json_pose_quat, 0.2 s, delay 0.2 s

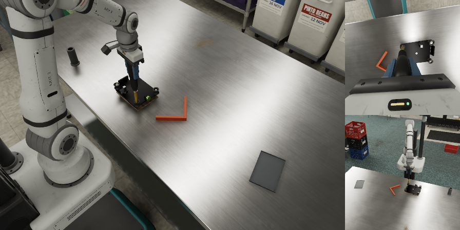R 445 105 212, 0 0 -100, 11 99 0, 34. Base. Camera -43 -594 923, 47 46 -75, 70 -72 -1
{"arm": {"position": [0.445, 0.105, 0.212], "rotation": [0.000, 0.054, 0.999, 0.002], "gripper": 0.034}, "base": [0.000, 0.000, 0.000]}

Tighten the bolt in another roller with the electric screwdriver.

{"arm": {"position": [0.445, 0.105, 0.207], "rotation": [0.001, 0.055, 0.999, 0.001], "gripper": 0.000}}
